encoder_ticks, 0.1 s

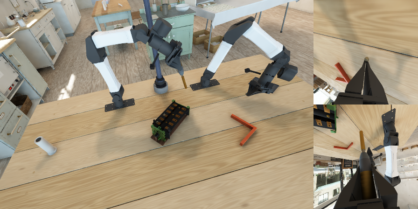R joints 73 -7 93 42 90 0, 176 76 261, 23 76 -61, -95 30 0, 30. L joints -45 18 105 68 67 -54, 274 469 38, 16 -40 -90, 15 92 -38, 3. Camera 820 -148 682, -70 9 -70, 23 97 -11
2876,1967,3106,2523,3071,2049,30,1532,2255,3237,2822,2811,1432,3

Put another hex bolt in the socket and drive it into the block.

2876,1967,3106,2523,3071,2049,25,1590,2250,3261,2833,2776,1541,0
